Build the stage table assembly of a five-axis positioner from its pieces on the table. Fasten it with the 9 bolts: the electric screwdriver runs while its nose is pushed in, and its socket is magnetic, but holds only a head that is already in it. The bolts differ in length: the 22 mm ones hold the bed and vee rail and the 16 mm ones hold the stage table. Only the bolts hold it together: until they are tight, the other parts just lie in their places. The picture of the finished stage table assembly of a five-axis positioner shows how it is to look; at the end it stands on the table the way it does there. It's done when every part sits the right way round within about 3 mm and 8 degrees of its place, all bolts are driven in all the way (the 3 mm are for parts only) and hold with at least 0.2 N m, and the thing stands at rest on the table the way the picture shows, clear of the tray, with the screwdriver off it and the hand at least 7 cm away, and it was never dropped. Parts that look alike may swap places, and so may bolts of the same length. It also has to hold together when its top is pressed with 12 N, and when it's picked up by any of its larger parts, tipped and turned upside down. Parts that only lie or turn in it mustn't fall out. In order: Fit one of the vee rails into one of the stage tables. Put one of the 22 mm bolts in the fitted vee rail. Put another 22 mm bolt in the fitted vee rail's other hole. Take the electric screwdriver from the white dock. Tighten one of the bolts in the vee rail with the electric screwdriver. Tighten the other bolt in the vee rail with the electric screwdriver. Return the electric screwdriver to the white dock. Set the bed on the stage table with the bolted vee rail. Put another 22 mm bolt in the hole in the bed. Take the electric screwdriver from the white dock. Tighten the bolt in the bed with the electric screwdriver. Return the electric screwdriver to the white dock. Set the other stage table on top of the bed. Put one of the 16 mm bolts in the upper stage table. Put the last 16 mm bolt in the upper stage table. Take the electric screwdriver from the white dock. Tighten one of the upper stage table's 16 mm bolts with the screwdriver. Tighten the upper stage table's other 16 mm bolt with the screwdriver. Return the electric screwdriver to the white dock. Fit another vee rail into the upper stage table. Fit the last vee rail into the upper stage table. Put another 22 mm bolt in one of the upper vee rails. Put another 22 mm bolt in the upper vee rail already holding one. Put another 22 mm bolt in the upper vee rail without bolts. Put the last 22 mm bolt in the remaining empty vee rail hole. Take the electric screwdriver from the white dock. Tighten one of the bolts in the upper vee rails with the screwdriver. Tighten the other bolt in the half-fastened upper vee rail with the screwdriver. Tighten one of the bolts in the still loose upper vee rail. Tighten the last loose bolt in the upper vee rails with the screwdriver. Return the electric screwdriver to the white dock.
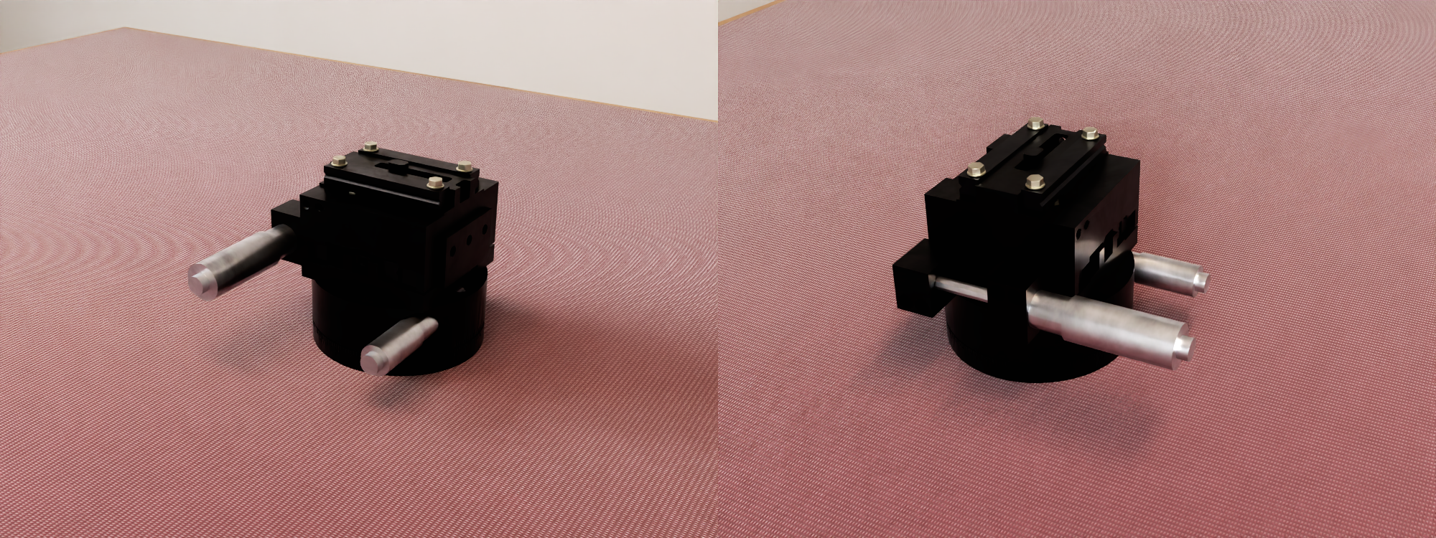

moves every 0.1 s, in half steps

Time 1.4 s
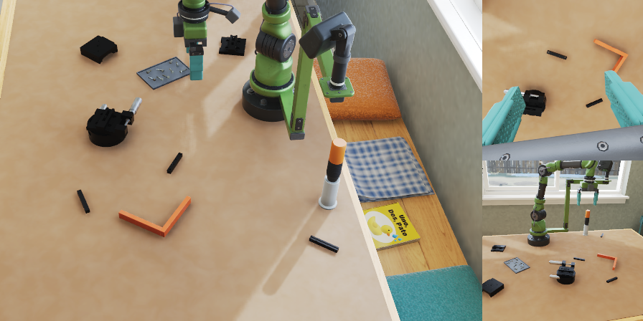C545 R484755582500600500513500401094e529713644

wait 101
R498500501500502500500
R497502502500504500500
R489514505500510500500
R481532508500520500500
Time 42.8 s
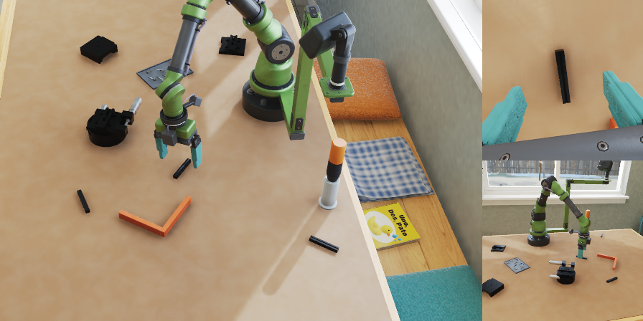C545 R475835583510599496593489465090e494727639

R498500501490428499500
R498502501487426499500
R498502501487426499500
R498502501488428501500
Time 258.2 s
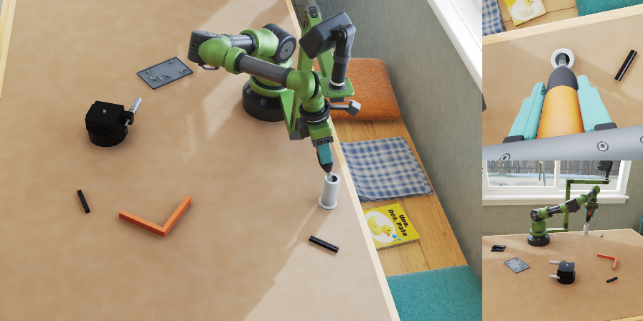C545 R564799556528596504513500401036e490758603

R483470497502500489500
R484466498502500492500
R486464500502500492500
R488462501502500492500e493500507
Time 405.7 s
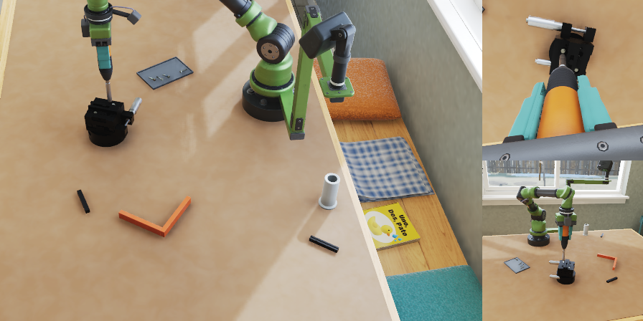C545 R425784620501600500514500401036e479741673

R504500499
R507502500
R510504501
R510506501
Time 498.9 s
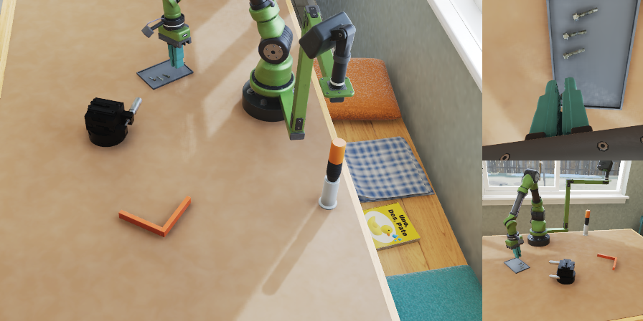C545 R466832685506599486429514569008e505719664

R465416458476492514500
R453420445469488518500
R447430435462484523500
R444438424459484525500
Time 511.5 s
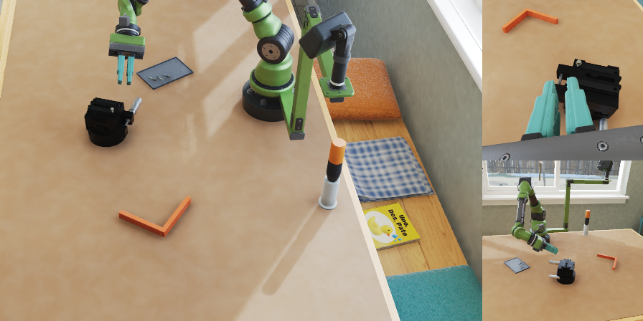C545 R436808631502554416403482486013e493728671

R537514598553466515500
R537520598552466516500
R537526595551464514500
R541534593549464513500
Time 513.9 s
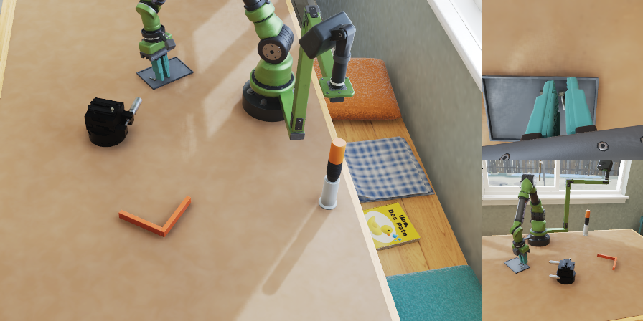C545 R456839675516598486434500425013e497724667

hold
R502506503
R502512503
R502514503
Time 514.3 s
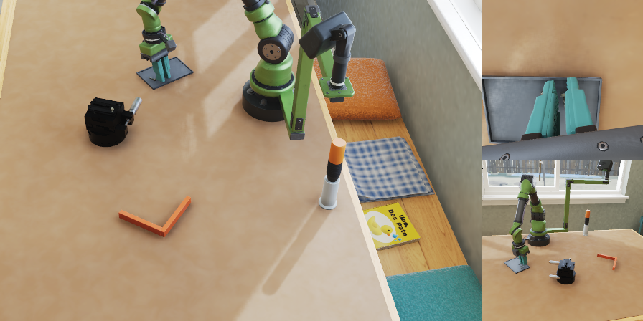C545 R457840676516598486434501425013e496725668

R501514502
R498510501
R498506501
hold
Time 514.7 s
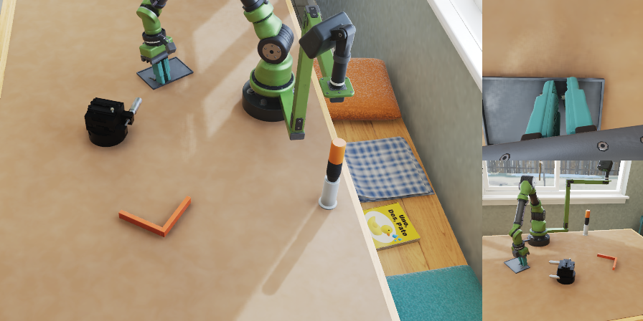C545 R457842676516598486434500425013e495726668

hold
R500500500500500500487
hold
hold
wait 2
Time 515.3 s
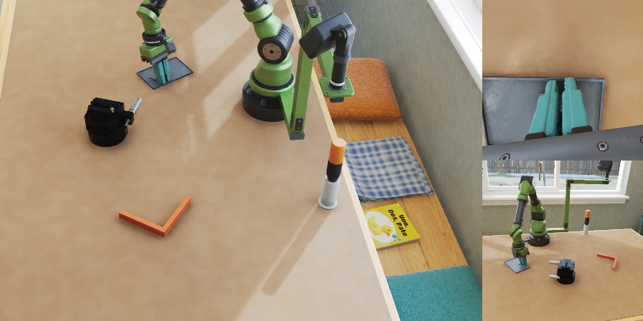C545 R457842676516598486434500425008e495726669

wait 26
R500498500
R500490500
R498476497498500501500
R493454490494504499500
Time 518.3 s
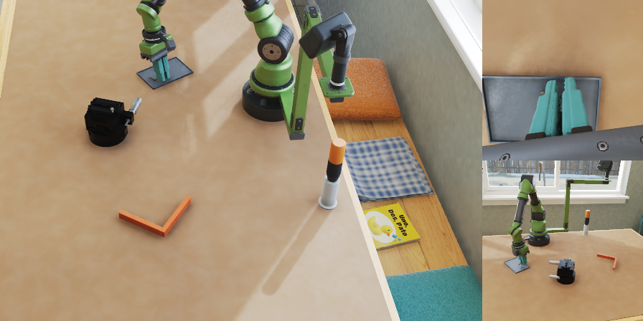C545 R456839676516598485433500426008e496725668

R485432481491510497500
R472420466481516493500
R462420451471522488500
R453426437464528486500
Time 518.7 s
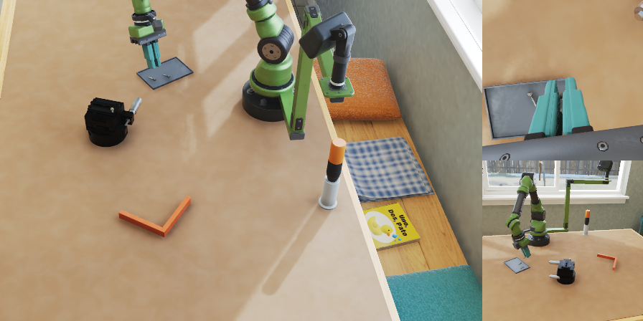C545 R450822667518593468423493436009e500723667

R448434426456532484500
R444442420450534483500
R439448416447536482500
R437456412446536483500e464534529
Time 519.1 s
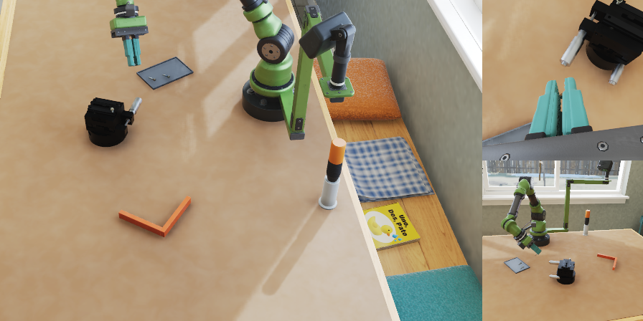C545 R437809650516572433409485462008e494727671

R437464412443536483500
R439470413440536482500
R441476412438536483500
R443484411437536485500
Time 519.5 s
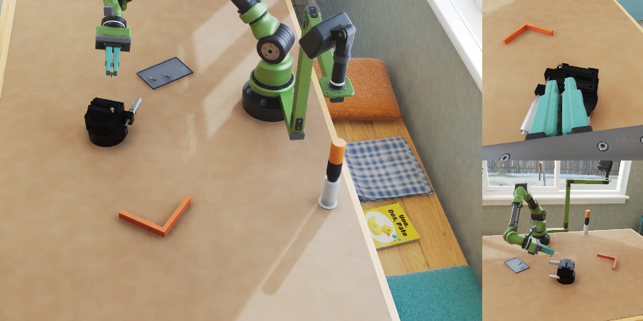C545 R424803631502535406401487493008e486735676

R444494412437534485500
R450506418441530487500
R460516430452526489500
R475522452468520492500
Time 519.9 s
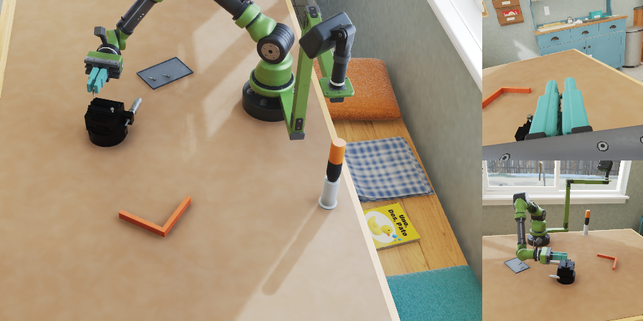C545 R415804615484497401401498517008e476747677

R487526473482512495500
R493522490492504498500
R498514497
R499510498
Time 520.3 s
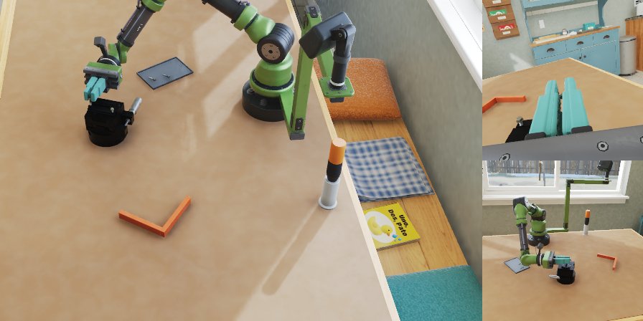C545 R413808613480491402402500520008e473753678

hold
R498504501
R499504503
hold
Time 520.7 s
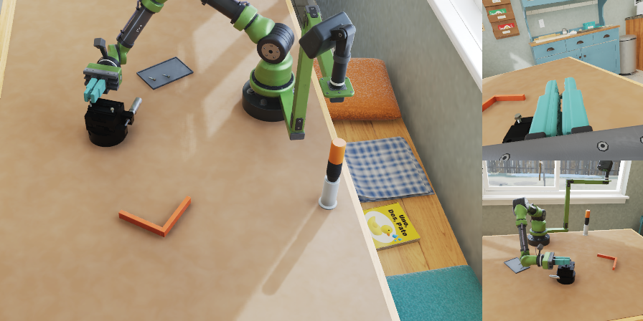C545 R413809613480491402402500520008e472753678

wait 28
R498502501
R497504499
R497504499
R500504500
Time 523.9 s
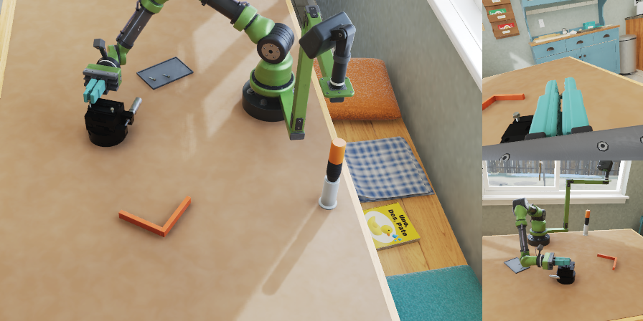C545 R413810613480491402402500520008e472754678

R500504500
hold
R500502500
hold
R500502500
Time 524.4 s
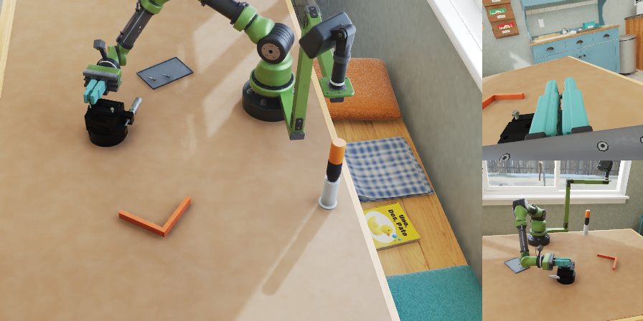C545 R413810613480491402402500520008e472754678

R500502500
R500504500
R502506499
R502508499
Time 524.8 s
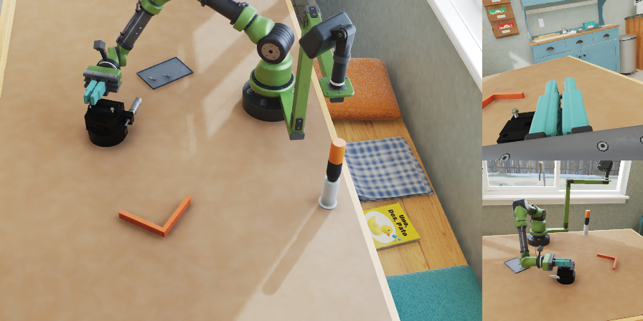C545 R413811613480491402402500520008e472755678

R500508500
R500508500
hold
R500502500
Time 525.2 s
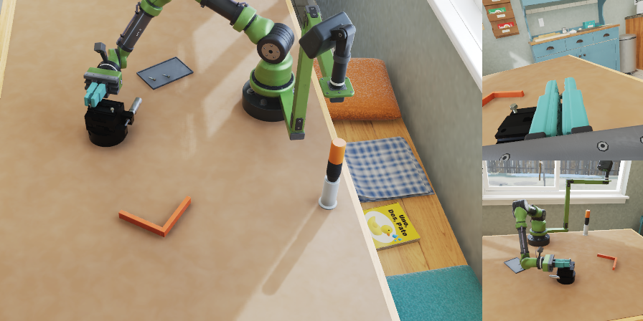C545 R413813613480491402402500520008e471756678

hold
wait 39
R500500500500502500514
R500500500500502500505
hold
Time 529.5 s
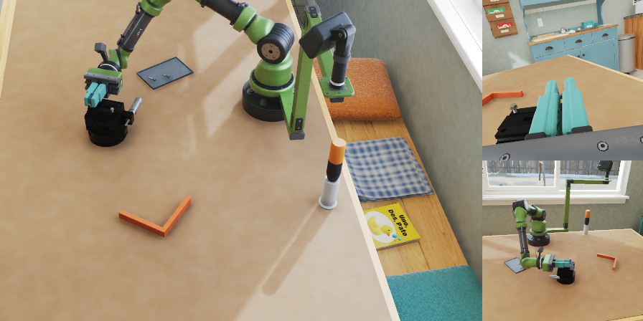C545 R413813613480492402402500520008e471756678

hold
hold
hold
hold
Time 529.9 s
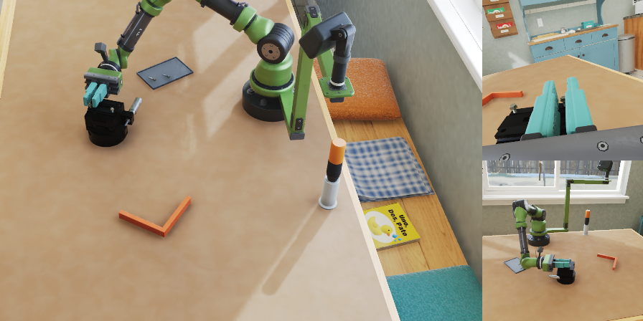C545 R413813613479492402402500521013e471756678

R500496500
R498488501
R503480508506496501500
R509476518512492504500
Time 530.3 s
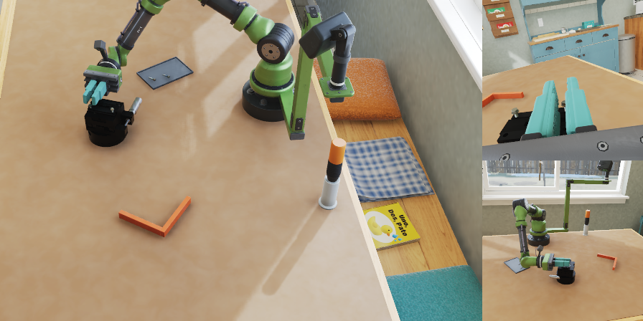C545 R413811613480492402402500520013e472754678

R521478539527486511500
R534484562543478517500
R542492578555470521500
R547500584559468523500
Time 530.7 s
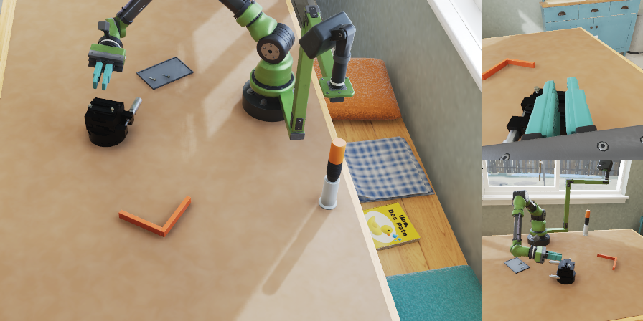C545 R418807623492515401401487506013e480743678

R550506585562466524500
R551510584562466524500
R552518581563466525500
R552526581564466524500
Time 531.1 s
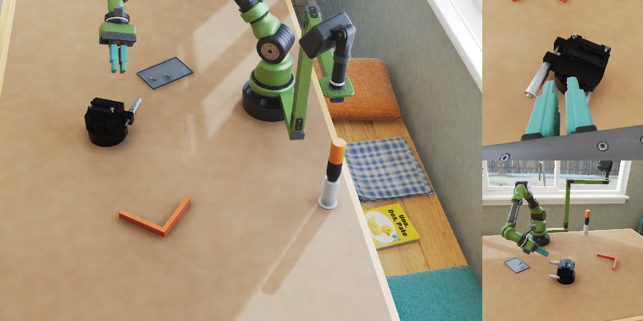C545 R431809644509562422408474469013e490732674

R551532579563466523500
R551538579563466523500
R551546579562466524500
R550554578561466522500
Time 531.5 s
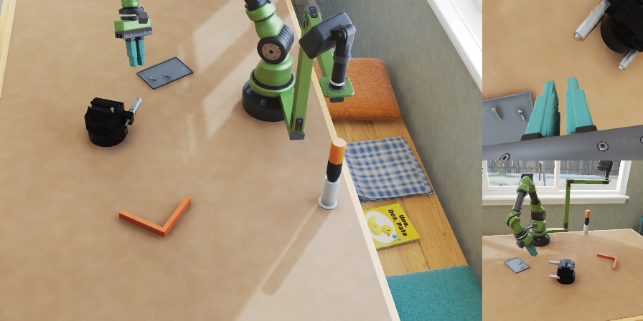C545 R442817661510591461424481438013e500723667

R547564567557470520500
R541574554548474518500
R528574539533482514500
R514566524519490507500
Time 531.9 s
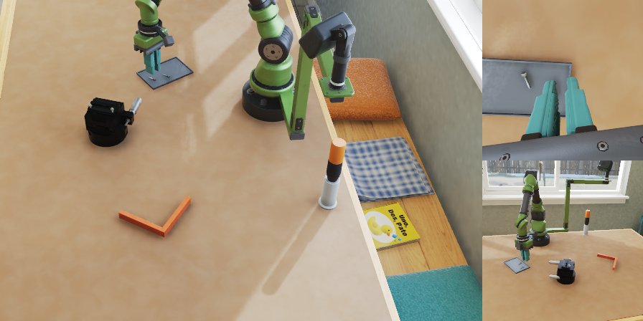C545 R450832673501600495439497421013e504720663

R506548513509494503500
R503530505
R501514502
hold
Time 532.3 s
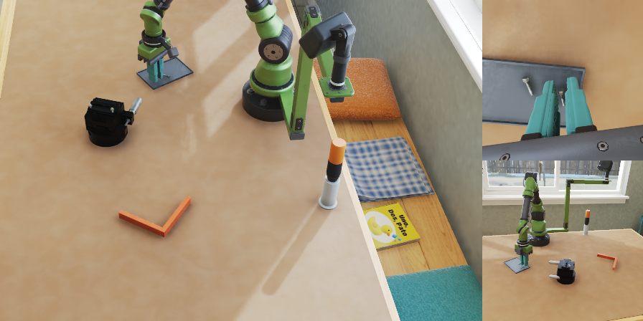C545 R451839675500600500441500419013e500722663

hold
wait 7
R500500500502502499500
R501502502
R501506504500502500500
